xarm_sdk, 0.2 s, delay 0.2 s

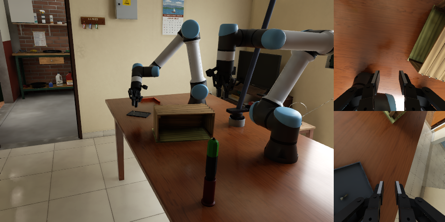R 579 -346 99, 23 60 -77, 76 38 53, 22. L 329 280 300, -1 0 -100, 14 -99 0, 39. Camera 963 1176 561, -36 -88 -31, -93 37 2
right.set_servo_cartesian([579.5, -345.6, 98.6, 145.6, -21.5, 130.3])
right.set_gripper_position(220)
left.set_servo_cartesian([329.0, 280.3, 300.4, 179.9, 0.4, 7.9])
left.set_gripper_position(384)

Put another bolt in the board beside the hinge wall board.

right.set_servo_cartesian([545.1, -382.4, 80.0, 157.1, -43.3, 95.3])
left.set_servo_cartesian([329.0, 280.1, 300.5, 180.0, 0.4, 7.9])
